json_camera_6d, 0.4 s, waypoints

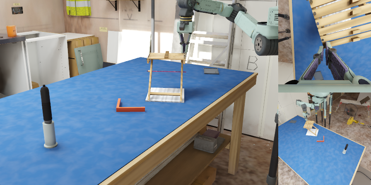R 245 -232 1643, 1 94 34, -92 -12 37, 5. Base. Camera 529, -1 -95 -32
{"arm": {"position": [0.245, -0.232, 1.643], "rotation": [-0.394, 0.316, -0.863, -0.919, -0.125, 0.374], "gripper": 0.005}, "base": [0.000, 0.000, 0.000]}

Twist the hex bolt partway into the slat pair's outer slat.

{"arm": {"position": [0.247, -0.229, 1.640], "rotation": [-0.899, 0.176, -0.401, -0.436, -0.284, 0.854], "gripper": 0.000}, "base": [0.000, 0.000, 0.000]}
